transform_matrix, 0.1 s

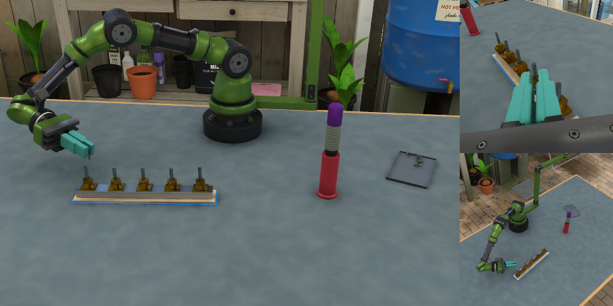R 331 -299 104, 45 87 -20, 89 -44 9, 8. Camera 1293 145 668, -86 -10 -50, -11 99 -1
matrix: 0.014 0.893 0.449 0.331 0.222 -0.441 0.870 -0.299 0.975 0.088 -0.205 0.104; gripper: 0.008

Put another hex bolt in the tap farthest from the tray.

matrix: 0.053 0.883 0.466 0.343 0.148 -0.468 0.871 -0.313 0.988 0.023 -0.155 0.079; gripper: 0.000
